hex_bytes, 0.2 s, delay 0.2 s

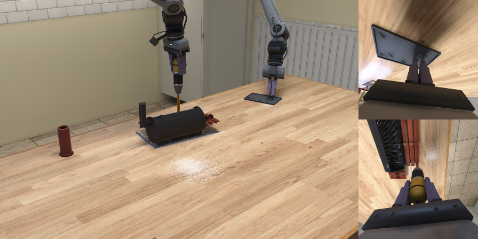R -6 428 1543, 9 99 8, -64 0 77, 36. L 412 614 1809, -15 89 -42, 94 0 -33, 8. Base. Camera 647, 0 38 93, 100 1 0

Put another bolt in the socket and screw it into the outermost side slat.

803804803800800800FFF807804844800800800E70800800800
